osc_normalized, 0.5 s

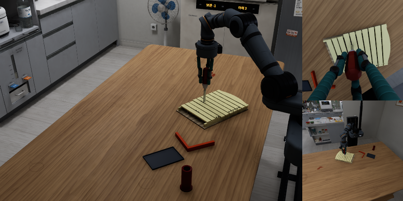R 569 -317 161, -1 -2 -100, -5 -100 2, 32. Base. Camera 192 1249 945, 34 -80 -49, -92 -39 -2

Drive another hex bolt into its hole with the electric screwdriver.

[0.021, -0.011, -0.042, 0.000, 0.000, 0.000, 0.69, 0.000, 0.000, 0.000]
